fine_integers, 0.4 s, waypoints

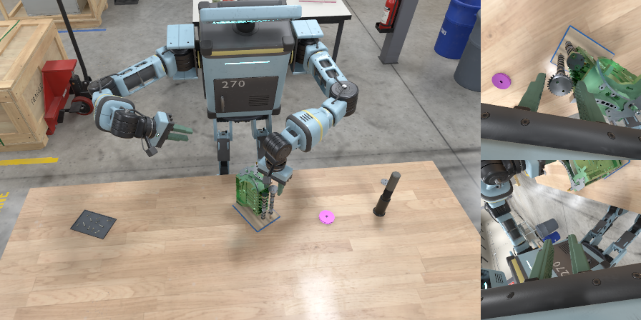R 445 -232 398, -27 82 -51, 3 -52 -85, 24. L 536 56 198, -1 0 -100, -66 -75 1, 45. Base. Camera 1338 -128 1191, -69 6 -72, 9 100 0
44494,-23197,39844,-21073,-1992,2745,2357,53597,5571,19815,29360,-11096,-107,4535,0,0,0

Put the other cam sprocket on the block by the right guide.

44483,-23203,39843,-21085,-1995,2788,2357,53597,5571,20215,29370,-11099,-103,4535,-1,72,0
